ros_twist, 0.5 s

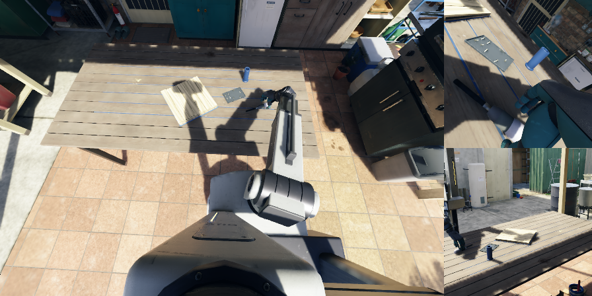R 676 -103 43, 0 1 -100, 91 41 1, 56, tips 15 12 122, 21 83 123, 4 83 123, -13 83 119, -28 85 106. Base. Camera 10 172 884, 36 1 -93, 3 -100 0

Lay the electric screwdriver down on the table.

twist: {linear: {x: -0.012, y: 0.041, z: 0.026}, angular: {x: 0.00, y: 0.00, z: 0.00}}
gripper: {position: 0.056}
thumb: {thumb_x: 0.000, thumb_y: 0.000, thumb_z: 0.000}
index: {index_x: 0.000, index_y: 0.000, index_z: 0.000}
middle: {middle_x: 0.000, middle_y: 0.000, middle_z: 0.000}
ring: {ring_x: 0.000, ring_y: 0.000, ring_z: 0.000}
little: {little_x: 0.000, little_y: 0.000, little_z: 0.000}
cmd_vel: {linear: {x: 0.000, y: 0.000}, angular: {z: 0.000}}
